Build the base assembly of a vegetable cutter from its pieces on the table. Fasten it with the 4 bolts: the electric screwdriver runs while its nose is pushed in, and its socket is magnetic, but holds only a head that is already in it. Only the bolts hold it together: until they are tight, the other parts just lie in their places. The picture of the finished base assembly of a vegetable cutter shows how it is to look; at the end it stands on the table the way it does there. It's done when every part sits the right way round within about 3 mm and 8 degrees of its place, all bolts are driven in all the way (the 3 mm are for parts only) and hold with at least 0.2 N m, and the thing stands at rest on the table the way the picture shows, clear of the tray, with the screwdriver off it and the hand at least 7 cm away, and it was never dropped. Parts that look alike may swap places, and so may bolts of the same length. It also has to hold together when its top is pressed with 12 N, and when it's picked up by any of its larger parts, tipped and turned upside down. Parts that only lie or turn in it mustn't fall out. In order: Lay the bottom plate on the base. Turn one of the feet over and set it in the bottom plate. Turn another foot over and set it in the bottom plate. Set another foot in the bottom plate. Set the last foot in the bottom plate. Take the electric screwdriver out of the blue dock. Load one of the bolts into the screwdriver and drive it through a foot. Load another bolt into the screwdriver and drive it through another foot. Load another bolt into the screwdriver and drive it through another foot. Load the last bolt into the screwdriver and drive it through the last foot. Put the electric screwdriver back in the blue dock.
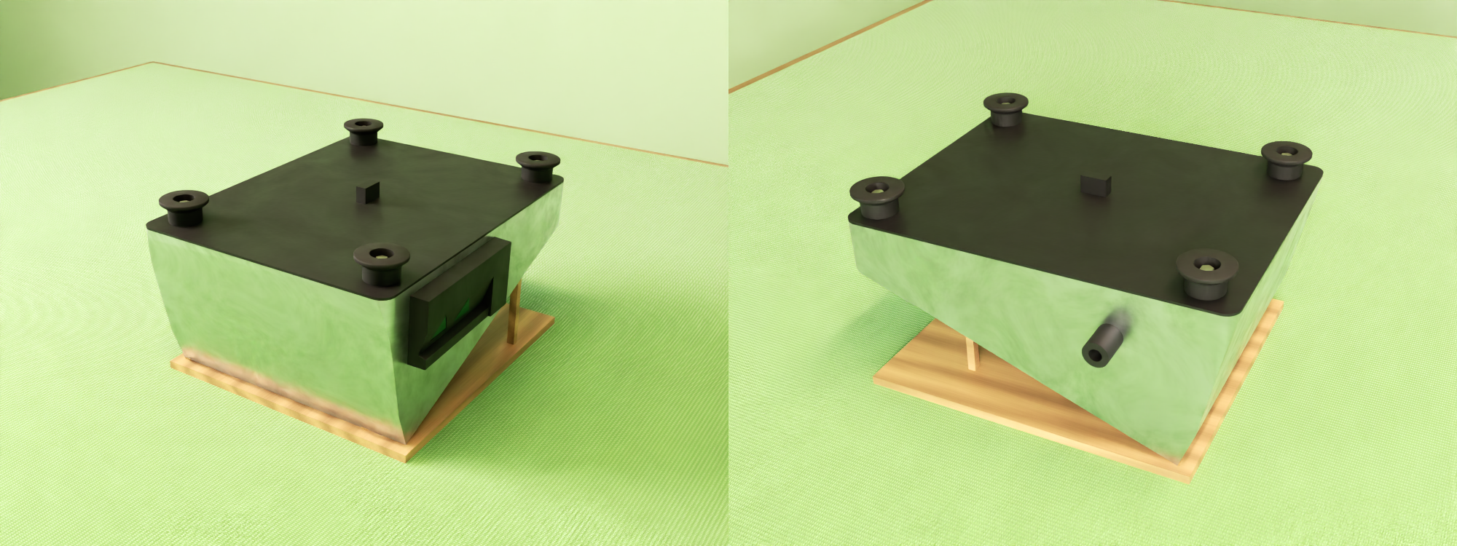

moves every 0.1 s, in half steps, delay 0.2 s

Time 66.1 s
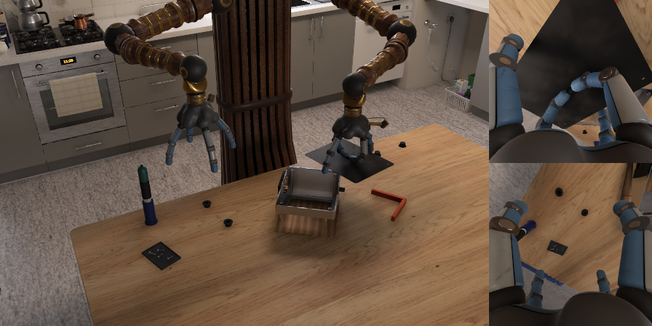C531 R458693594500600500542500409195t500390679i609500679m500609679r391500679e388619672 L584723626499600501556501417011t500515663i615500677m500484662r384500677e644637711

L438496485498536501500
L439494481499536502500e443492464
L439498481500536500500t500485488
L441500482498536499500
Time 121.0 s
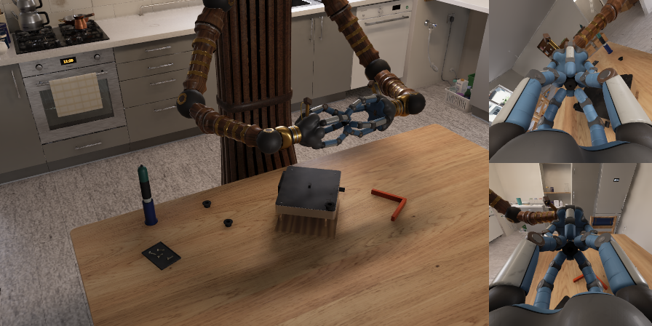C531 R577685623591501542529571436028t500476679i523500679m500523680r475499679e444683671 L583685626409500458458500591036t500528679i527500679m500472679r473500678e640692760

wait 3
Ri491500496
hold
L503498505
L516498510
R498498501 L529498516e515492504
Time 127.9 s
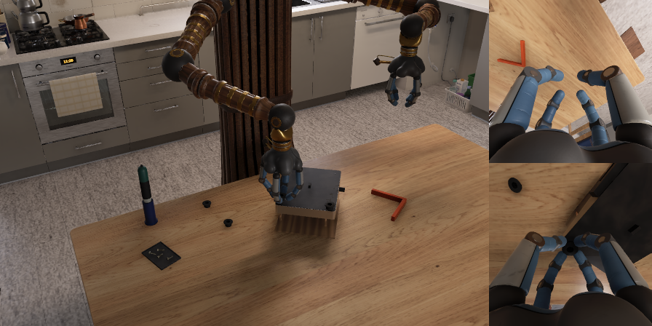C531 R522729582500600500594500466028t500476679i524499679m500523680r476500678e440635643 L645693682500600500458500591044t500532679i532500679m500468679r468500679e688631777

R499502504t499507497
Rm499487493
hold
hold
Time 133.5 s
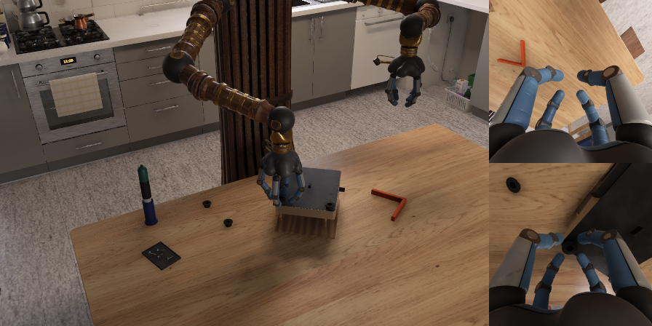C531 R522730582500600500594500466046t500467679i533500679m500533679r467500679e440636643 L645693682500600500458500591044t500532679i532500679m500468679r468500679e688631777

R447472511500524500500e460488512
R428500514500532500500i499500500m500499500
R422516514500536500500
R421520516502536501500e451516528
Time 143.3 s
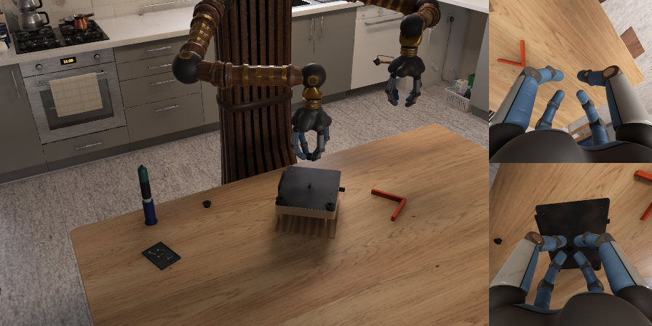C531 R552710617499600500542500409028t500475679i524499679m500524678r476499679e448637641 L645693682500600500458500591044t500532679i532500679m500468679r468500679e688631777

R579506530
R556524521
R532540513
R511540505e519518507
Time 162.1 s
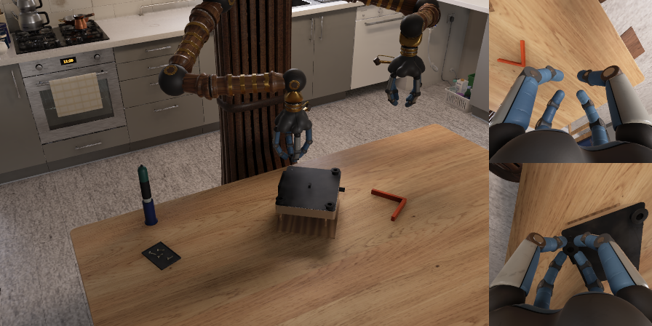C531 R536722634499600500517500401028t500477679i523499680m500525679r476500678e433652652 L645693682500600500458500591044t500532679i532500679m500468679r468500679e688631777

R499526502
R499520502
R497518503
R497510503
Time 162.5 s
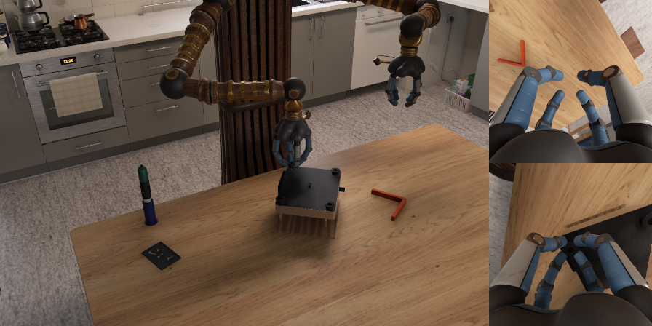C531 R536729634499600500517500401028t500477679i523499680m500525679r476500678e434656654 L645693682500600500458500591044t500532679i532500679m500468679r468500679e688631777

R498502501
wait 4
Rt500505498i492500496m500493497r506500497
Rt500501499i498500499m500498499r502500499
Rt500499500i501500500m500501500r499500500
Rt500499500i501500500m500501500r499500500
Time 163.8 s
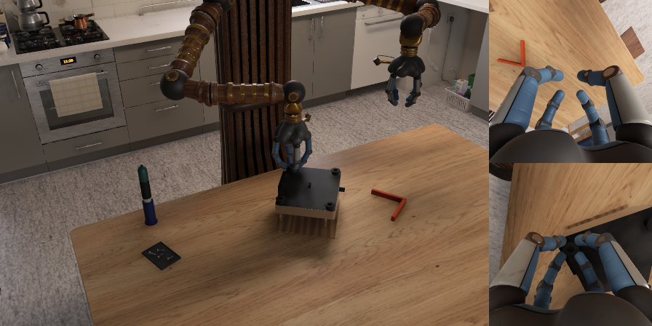C531 R536731634499600499517500401033t500474679i526499680m500527679r473500679e434657655 L645693682500600500458500591044t500532679i532500679m500468679r468500679e688631777

Rr496500500
Rt500498500i502501500
hold
hold
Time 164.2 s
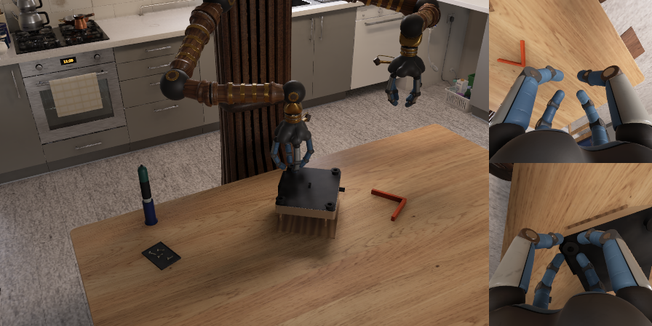C531 R536731634499600499517500401045t500467679i533500679m500532679r467500678e434657655 L645693682500600500458500591044t500532679i532500679m500468679r468500679e688631777

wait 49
Re503494495
R499490502 L498490501
R499474502e503474497 L498474501e498478493
R499460502e504458499 L498458501e498458493
R498452501e504450501 L499450502e498450493
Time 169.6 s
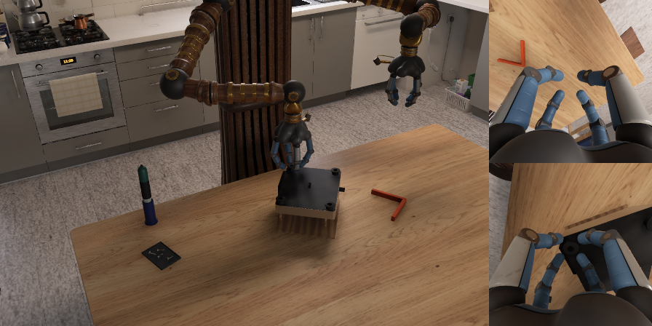C531 R536731634499600499517500401046t500467679i533500679m500533679r468500678e434656654 L645692682500600500458500591044t500532679i532500679m500468679r468500679e688631777

R497452503e504452501 L499452504e498454493
R498458501e504458501 L499458502e497460495
R500474500 L498472501
R500490500
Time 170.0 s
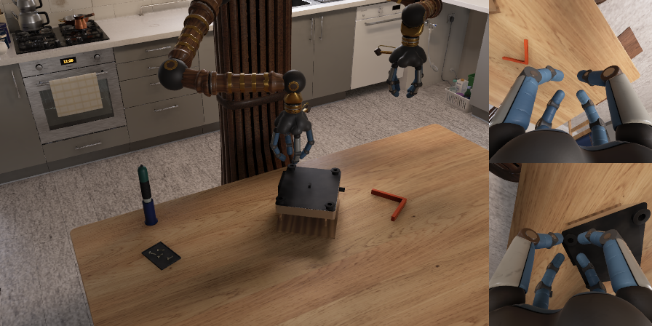C531 R536721634499600499517500401046t500467679i533500679m500533679r468500678e433646654 L645682682500600500458500591044t500532679i532500679m500468679r468500679e688621777

hold
hold
hold
R497498503
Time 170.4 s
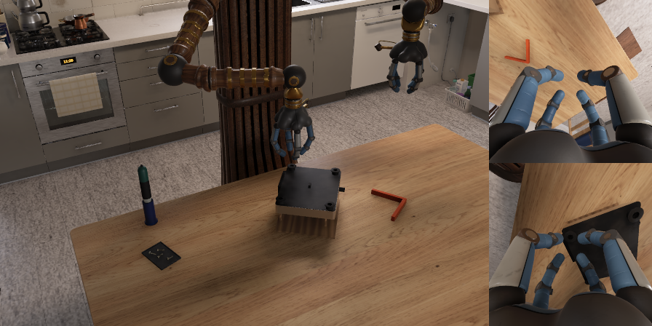C531 R536717634499600499517500401046t500467679i533500679m500533679r468500678e434643654 L645679682500600500458500591044t500532679i532500679m500468679r468500679e688618777

hold
hold
hold
hold
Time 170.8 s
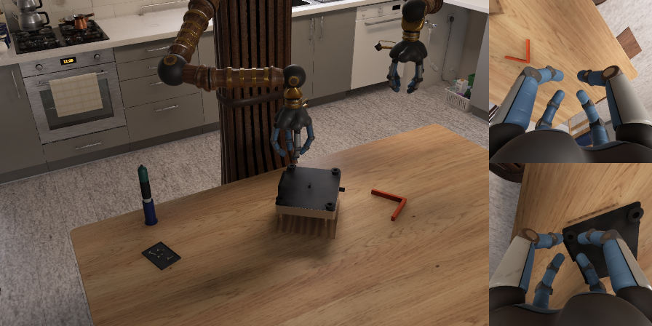C531 R536717634499600499517500401046t500467679i533500679m500533679r468500678e433643654 L645679682500600500458500591044t500532679i532500679m500468679r468500679e688618777

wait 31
B500497500
B501491500
B503481501
B504472501
B505463501
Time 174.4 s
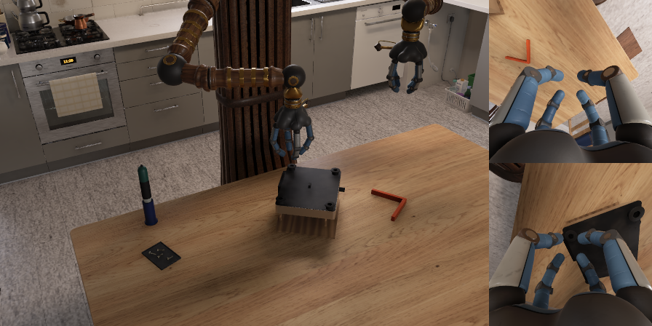C531 R535717634499600499517500401046t500467679i533500679m500533679r468500678e432643653 L645679682500600500458500591044t500532679i532500679m500468679r468500679e686618776

B506455501
B508448501
B508444501
B508440501
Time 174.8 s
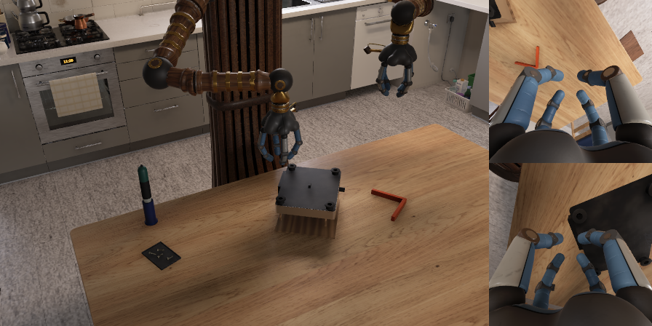C531 R522717625499600499517500401046t500467679i533500679m500533679r468500678e419643644 L631679673500600500457500590044t500532679i532500679m500468679r468500679e673618768

B509437502
B510435502
B509434501
B509435501
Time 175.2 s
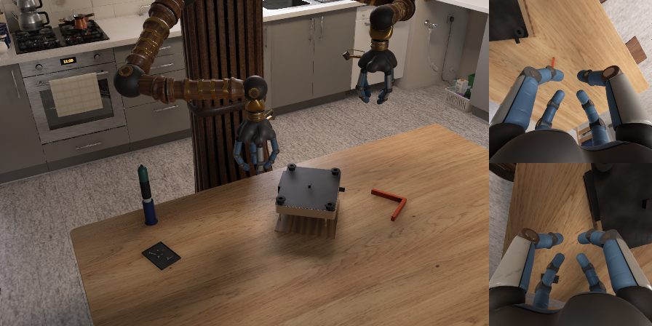C531 R500717610499600499518500402046t500467679i533500679m500533679r468500678e398643629 L609679659500600500457500590044t500532679i532500679m500468679r468500679e651618754

B509439502
B508443501
B507448501
B507454501
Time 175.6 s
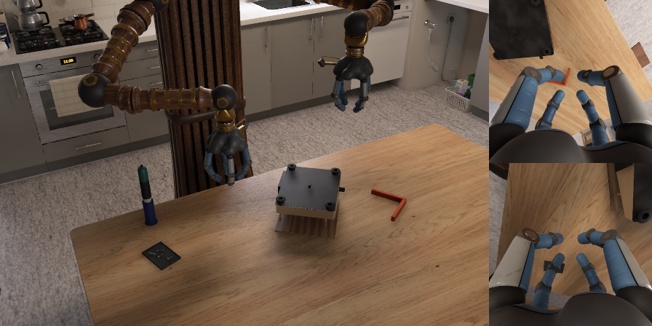C531 R479717596499600499518500402046t500467679i533500679m500533679r468500678e374643612 L588679645500600500457500590044t500532679i532500679m500468679r468500679e627618739

R503498505500500500500 B506461501
R503498503 B504469501
B503478501
B502488500
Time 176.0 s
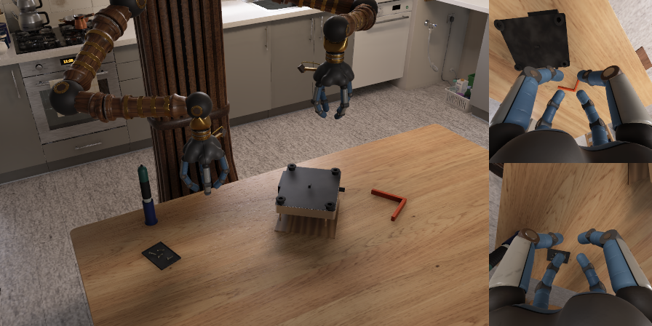C531 R459717582499600500518500402046t500467679i533500679m500533679r468500678e357643601 L568678632500600500456500590044t500532679i532500679m500468679r468500679e610618728

hold
hold
hold
hold
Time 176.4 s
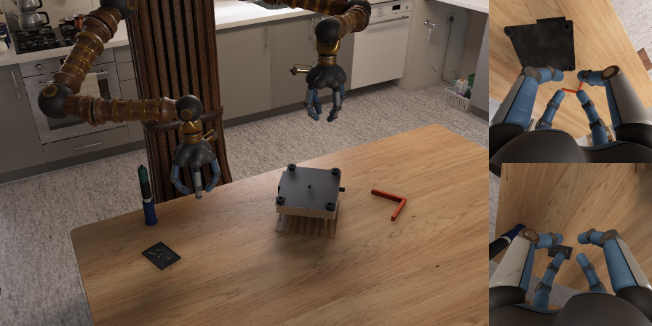C531 R454717579500600500518500402046t500467679i533500679m500533679r468500678e352643597 L563678629500600500456500590044t500532679i532500679m500468679r468500679e604618725

hold
hold
hold
hold
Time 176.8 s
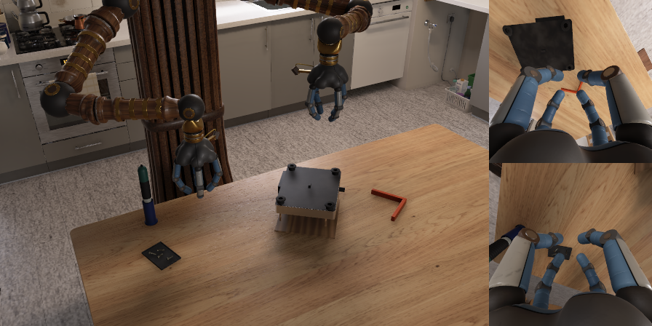C531 R455717579499600500518500402046t500467679i533500679m500533679r468500678e352643597 L564679629500600500456500590044t500532679i532500679m500468679r468500679e604618725

hold
hold
hold
hold
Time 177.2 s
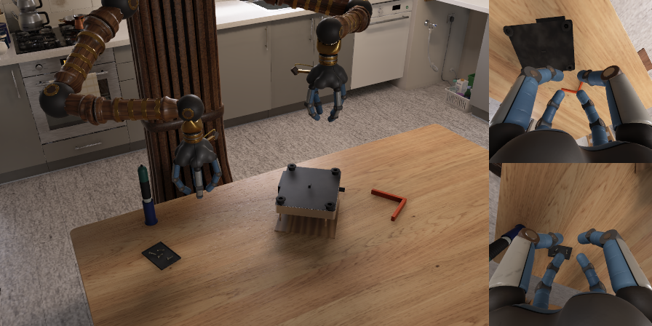C531 R455717579499600500518500402046t500467679i533500679m500533679r468500678e352643597 L563679629500600500456500590044t500532679i532500679m500468679r468500679e604618725

hold
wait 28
R496498501 L496498501
R485494496 L484500500500504500500
R468490487500498500500 L466500497500508500500
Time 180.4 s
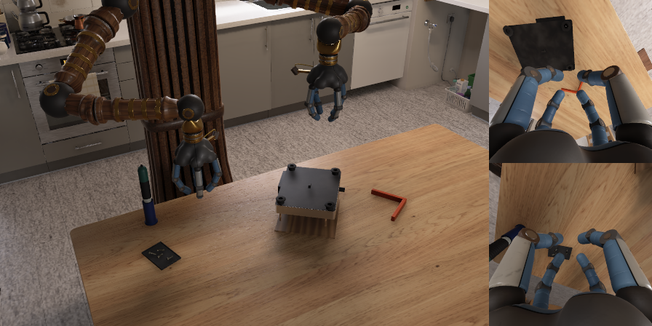C531 R455717579499600500518500402046t500467679i533500679m500533679r468500678e352643597 L563679629500600500456500590044t500532679i532500679m500468679r468500679e604618725

R452486479500496500500 L444502491500512500500
R437480471500494500500 L426504488500516500500t500501500i501500500m500499500r499500500
R421476464500494500500e441470513 L412504487500518500500e483502440
R410474463500494500500 L407504485500520500500t500501500
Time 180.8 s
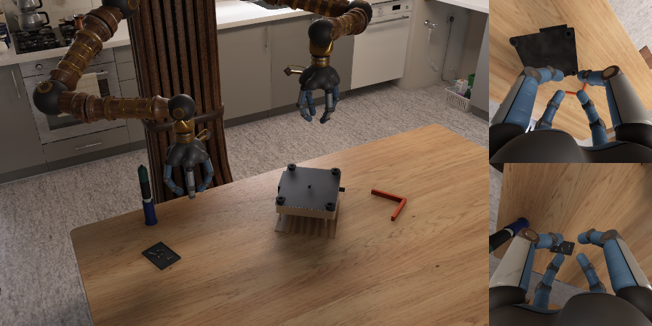C531 R447715575499600500521500402046t500467679i533500679m500533679r468500678e347642598 L555679627500600500463500593044t500532679i532500679m500468679r468500679e603619720

R407472460500492500500 L403504484500522500500i501500500m500499500r499500500
R410472457500492500500e442466522 L402506486500524500500t500501500i501500500r499500500
R411472455500494500500 L402508488500524500500i501500500
R410474457502494501500 L402508488499522502500t500501500i501500500m500499500r499500500e464504426
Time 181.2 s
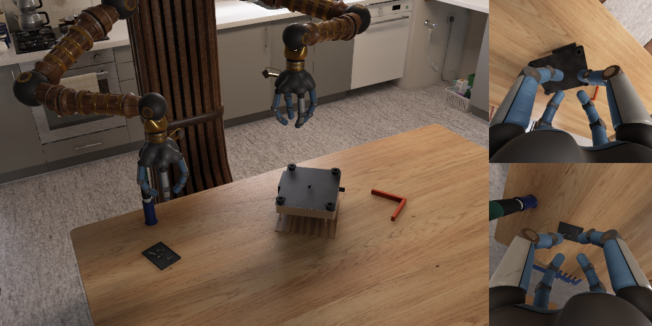C531 R428709566500600499526500403046t500467679i533500679m500533679r468500678e332635603 L534681623500600500478500598046t500533679i533500679m500467679r467500679e599620706

R410472457499492502500 L400508485499522502500t500501500i501500500
R413470460499492502500e460466518 L399506483498522501500t500501500i502500500m500498500r499500500
R413474460500494500500 L402506486498522501500t500501500r499500500
R415478462500494500500e465472522 L406504489500524500500t500501500r498500500e447502428
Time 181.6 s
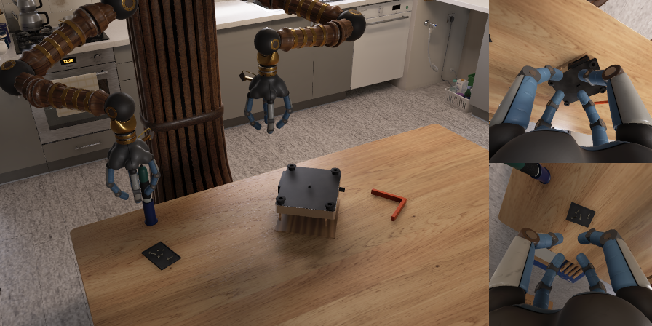C531 R410704557500600500531500405046t500467679i533500679m500533679r468500678e320628609 L515682620500600501493499600048t500534679i534500679m500466679r466500679e591621690

R414478464499494502500 L406506487500524500500t500501500r499500500
R414476466499494502500 L405508485499522502500t500501500i501500500m500499500r499500500e438502429
R412474464500494500500 L404510487499522502500t500501500r499500500
R415474461500494500500e480474513 L406510489499522502500t500501500i501500500m500499500
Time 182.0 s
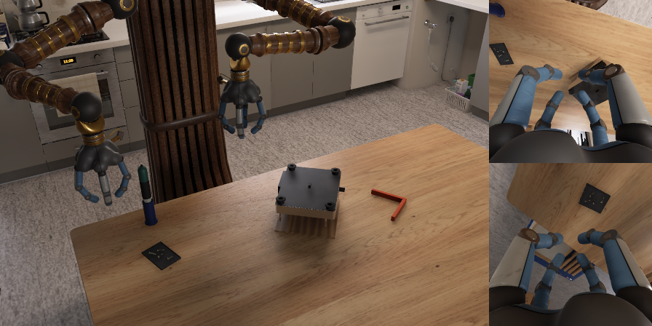C531 R388699547500600500536500407046t500467679i533500679m500533679r468500678e311622615 L490684616501600501513499599051t500535679i535500679m500465679r465500679e579622673

R431480465499494502500 L406510489498522501500t500501500r499500500
R446482471498494501500 L406508487498524501500t500501500i501500500m500499500r499500500e426498443
R463488482 L407504485499524502500t500501500r499500500
R476490489 L407500485499522502500t500501500i501500500m500498500r499500500
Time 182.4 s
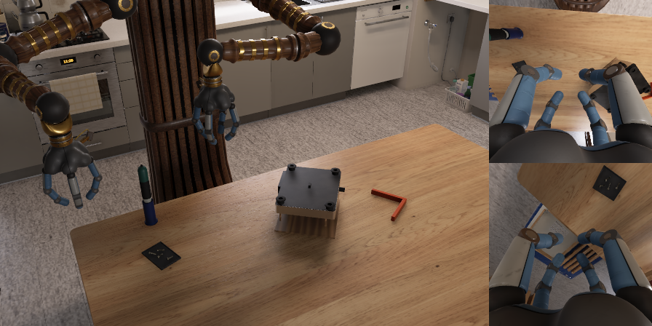C531 R373695539500600500540500409046t500467679i533500679m500533679r468500678e305616619 L471687612501600501528499596053t500536679i536500679m500464679r464500679e564622658

R488494497 L402504486498522501500t500501500i501500500r499500500e416496450
L400508487498522501500t500501500i502500500r499500500
L402506488498522501500t500501500r499500500
L406504489498522501500t500501500m500499500r499500500e412492466
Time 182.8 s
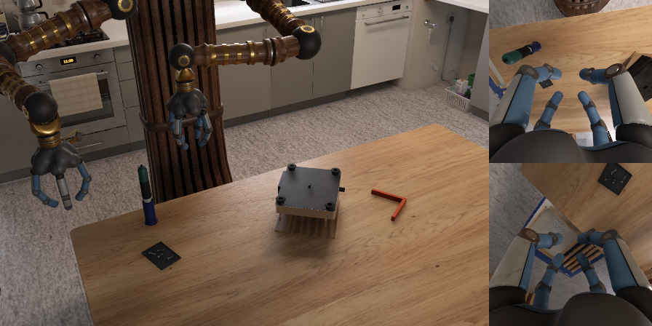C531 R366693535500600500542500409046t500467679i533500679m500533679r468500678e304615620 L447688608501600501547499588056t500538679i537500679m500462679r463500679e546621646

R503498505500498500500 L406502489499524502500r499500500
L406502487499524502500t500501500i501500500r499500500
R501498502 L409502486498522501500r499500500e409490477
L415502485498520501500
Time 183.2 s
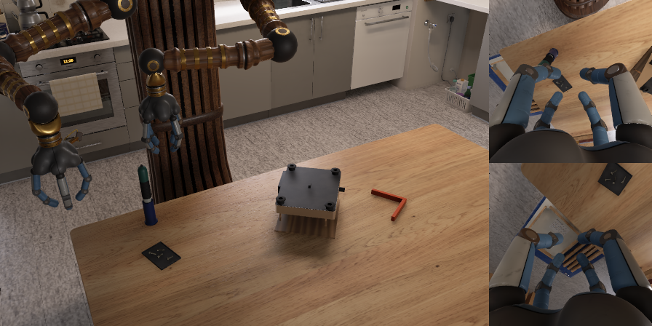C531 R367693536500600500542500409046t500467679i533500679m500533679r468500678e304615620 L425689604501600501562499579058t500539679i539500679m500461679r462500679e526620638

L432512490498518501500
L452524495498516501500
L475528500498512501500
L493526504498508501500
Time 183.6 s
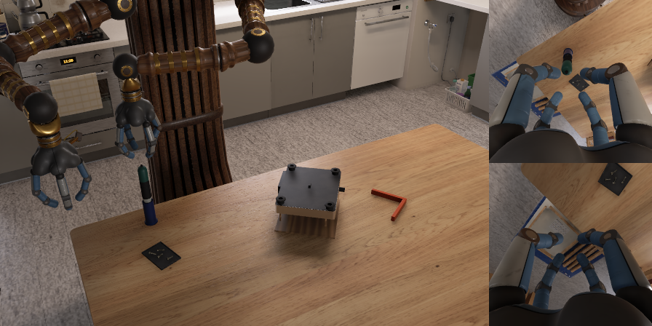C531 R366693535500600500542500409046t500467679i533500679m500533679r468500678e304615620 L407692601501600501573499568058t500539679i539500679m500461679r461500679e507618634

L501516504
L503504503
L503498503499500502500
hold
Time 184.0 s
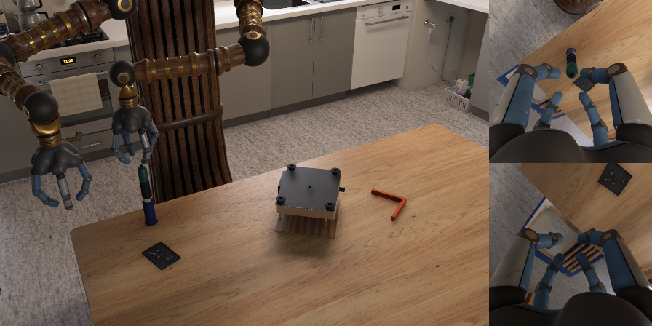C531 R367693535500600500542500409046t500467679i533500679m500533679r468500678e304615620 L405697601501600500576499564058t500539679i539500679m500461679r461500679e504621635

hold
hold
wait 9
L501506504e492496498
L501520504
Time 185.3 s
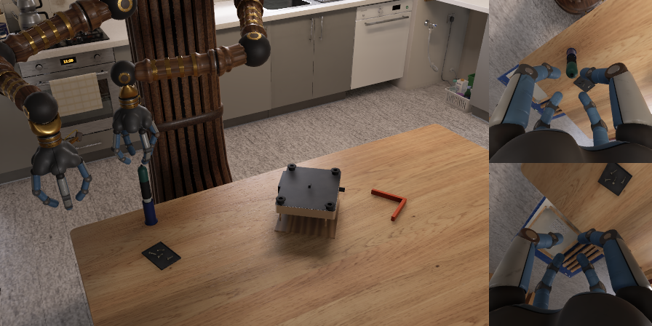C531 R367693535500600500542500409046t500467679i533500679m500533679r468500678e304615620 L405697601500600500576500564058t500539679i539500679m500461679r461500679e504621635

L503538505501500498500
L504556507
L504568507
L502574507e489534511
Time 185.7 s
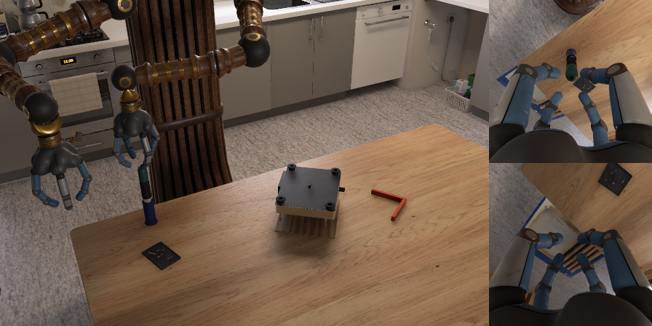C531 R367693535500600500542500409046t500467679i533500679m500533679r468500678e304615620 L405702601501600501576499564058t500539679i539500679m500461679r461500679e504623635

L500574506
L501572502
L501562502
L504546501e490520508
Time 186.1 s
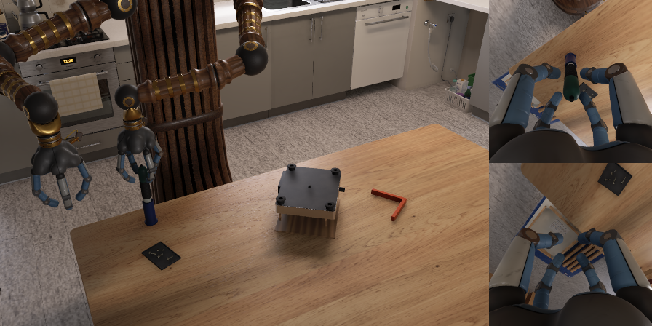C531 R367693535500600500542500409046t500467679i533500679m500533679r468500678e304615620 L406718602501600501576499565058t500539679i539500679m500461679r461500679e502631638

L504536501
L501528502
L501522504
L501520504
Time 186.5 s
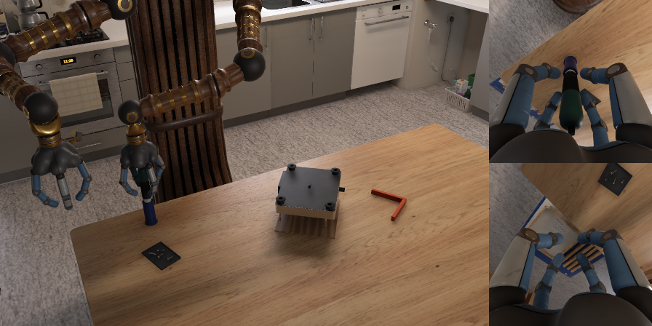C531 R367693535500600500542500409046t500467679i533500679m500533679r468500678e304615620 L406730601501600501576499564058t500539679i539500679m500461679r461500679e500636640

L501514502
L501504502
hold
hold
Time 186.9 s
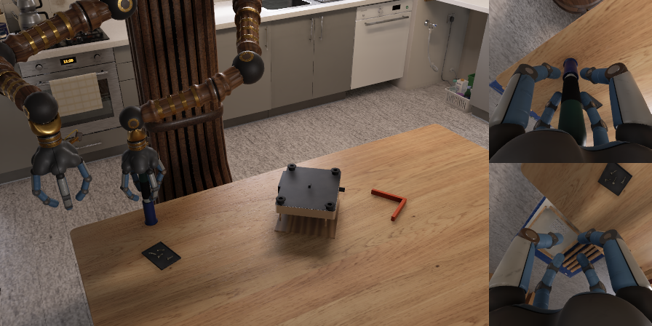C531 R367693535500600500542500409046t500467679i533500679m500533679r468500678e304615620 L406734602501600501576499564058t500539679i539500679m500461679r461500679e499639641

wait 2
L503500505
L503502505
L503502503t500495500i495500500m500506500r506500500
hold
Lt500495500i494500500m500506500r506500500
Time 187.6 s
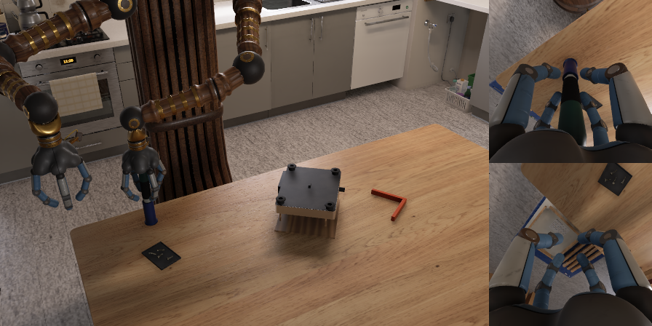C531 R367693535500600500542500409046t500467679i533500679m500533679r468500678e304615620 L406735602501600501576499564058t500539679i539500679m500461679r461500679e500639641

Lt500495500i494500500m500506500r506500500
Lt500495500i494500500m500506500r506500500
Lt500495500i494500500m500506500r506500500
Lt500495500i494500499m500506499r506500499
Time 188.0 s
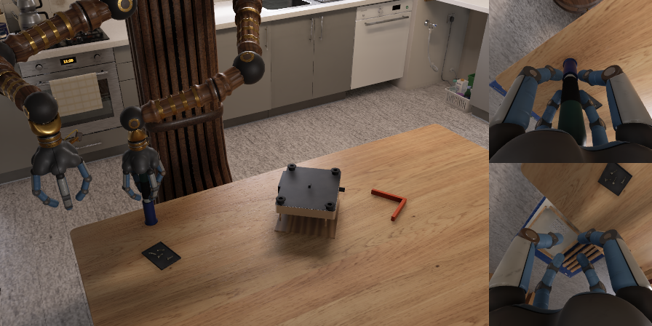C531 R367693535500600500542500409046t500467679i533500679m500533679r468500678e304615620 L406735602501600501576499564044t500532679i533500679m500469679r468500679e500639641

Lt500495500i494500499m500506499r506500499
Lt500495500i494500500m500506500r506500500
Lt500495500m500501500r505500500
Lt500498500i501500500r499500500
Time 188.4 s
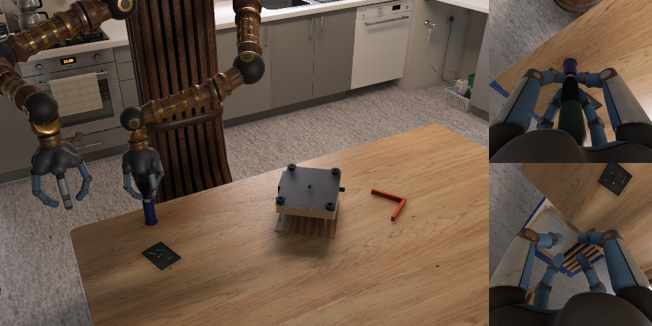C531 R367693535500600500542500409046t500467679i533500679m500533679r468500678e304615620 L406735602501600501576499564032t500526679i526500679m500475679r475500679e500639641

Lt500494497i491500495m500511495r510500495
Lt500488493i481500489m500521489r520500489
L501502504t500483489i474500484m500528483r527500483
Lt500483490i475500485m500527484r526500484
hold
Lt500484491
Lr525499485
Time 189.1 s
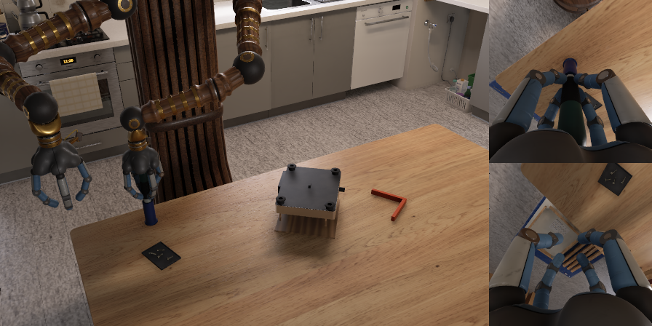C531 R367693535500600500542500409046t500467679i533500679m500533679r468500678e304615620 L406735602501600500576499565026t500523678i523500678m500477679r477500678e500639641

Li476499486
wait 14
L501498504
L501488504
L501472504e498484491
L501454502
R501496504 L500442500i476498486
L499440502
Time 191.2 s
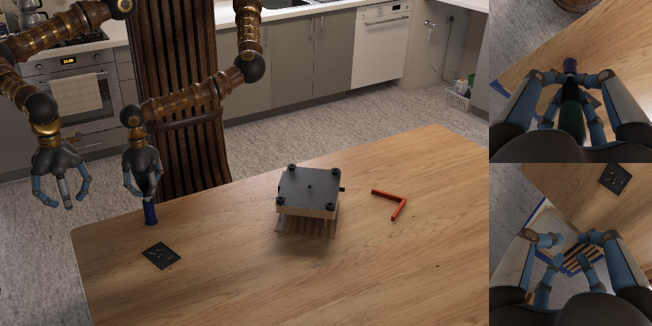C531 R367693535500600500542500409046t500467679i533500679m500533679r468500678e304615620 L406733602501600501576499565026t500523678i523501678m500477679r477500678e500638640

L500438500e501470490
L501440502
L501438504
L499434504i476497486r525500485e499468489
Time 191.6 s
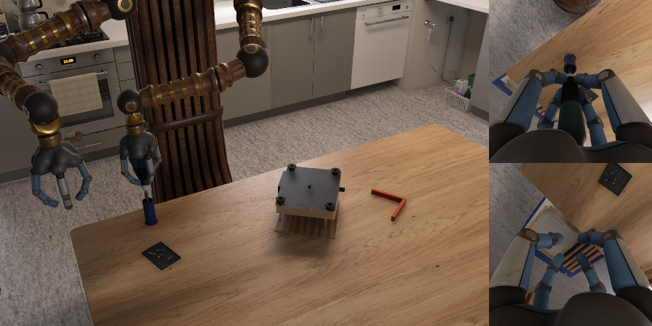C531 R366693535500600500542500409046t500467679i533500679m500533679r468500678e304615620 L406719602501600500576499565026t500523678i523501678m500477679r477499678e503632638

L497430505
L497424503
L499422504e497462487
L503430503
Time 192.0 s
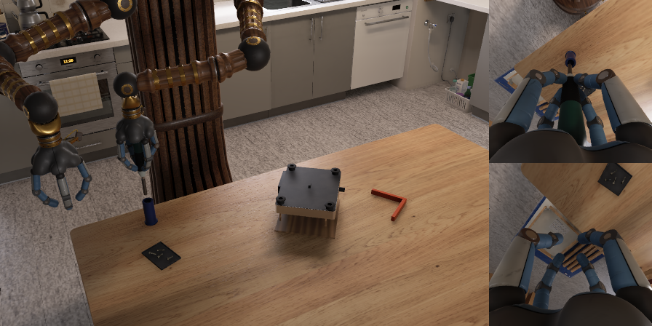C531 R367693535500600500542500409046t500467679i533500679m500533679r468500678e304615620 L406704602501600500576499564026t500523678i523501678m500477679r477499678e504625636

L505442505
L505456505
L501466504m499526484r525501485
L501480502
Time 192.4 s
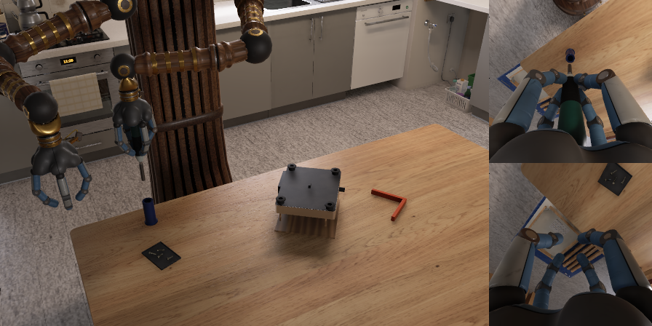C531 R366693535500600500542500409046t500467679i533500679m500533679r468500678e304615620 L406691602501600500576499565026t500523678i523501678m500477679r477499678e506618634

L501492502i476496486
L501496502
hold
Lr525500485
